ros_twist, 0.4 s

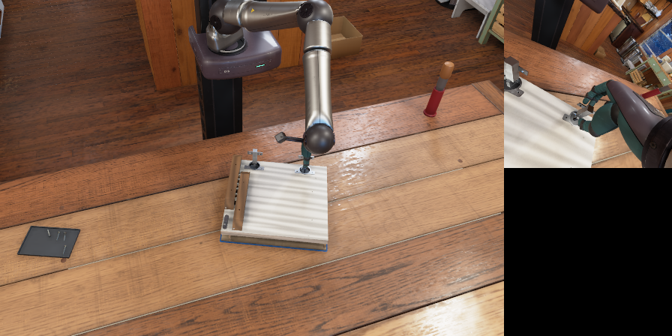R 513 122 98, -5 0 -100, -91 42 5, 32, tips 15 23 124, 24 70 125, 6 70 125, -10 41 62, -21 40 56. Base. Camera 1362 -338 1087, -64 21 -74, 31 95 1

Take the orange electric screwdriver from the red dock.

twist: {linear: {x: 0.002, y: 0.000, z: 0.031}, angular: {x: 0.00, y: 0.00, z: 0.00}}
gripper: {position: 0.032}
thumb: {thumb_x: 0.000, thumb_y: 0.000, thumb_z: 0.000}
index: {index_x: 0.000, index_y: 0.000, index_z: 0.000}
middle: {middle_x: 0.000, middle_y: 0.000, middle_z: 0.000}
ring: {ring_x: 0.000, ring_y: -0.001, ring_z: 0.005}
little: {little_x: 0.001, little_y: -0.001, little_z: 0.003}
cmd_vel: {linear: {x: 0.000, y: 0.000}, angular: {z: 0.000}}
